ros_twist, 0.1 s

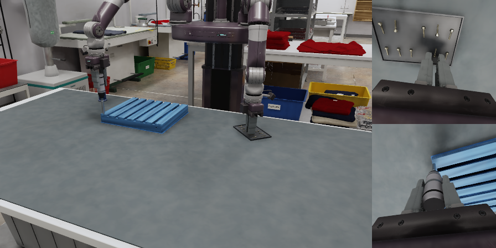R 568 -337 178, -1 0 -100, -100 9 1, 33. L 461 298 28, 0 -1 -100, 79 61 -1, 12. Base. Camera 1628 515 532, -85 -36 -38, -39 92 0

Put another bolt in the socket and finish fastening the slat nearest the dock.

right_twist: {linear: {x: -0.005, y: 0.005, z: -0.028}, angular: {x: 0.00, y: 0.00, z: 0.00}}
right_gripper: {position: 0.000}
left_twist: {linear: {x: -0.037, y: 0.045, z: -0.014}, angular: {x: 0.00, y: 0.00, z: 0.00}}
left_gripper: {position: 0.012}
cmd_vel: {linear: {x: 0.000, y: 0.000}, angular: {z: 0.00}}
